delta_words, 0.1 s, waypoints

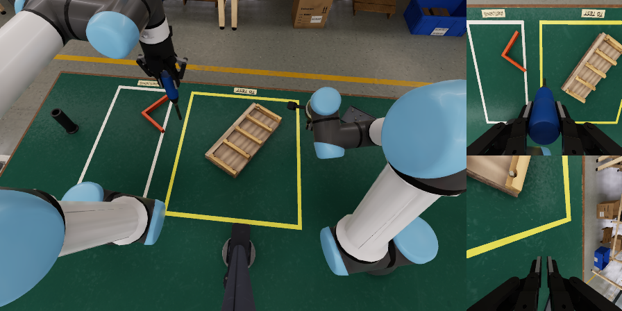R 297 770 580, 17 86 47, 26 -50 82, 8. L -187 535 528, 0 100 1, 99 0 -10, 35. Camera 845, 0 88 47, 100 0 0

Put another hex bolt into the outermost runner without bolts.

R right 33 away 10 tipaway 4 cw 10 tipleft 7 open 1 L up 1 tipaway 0 close 15
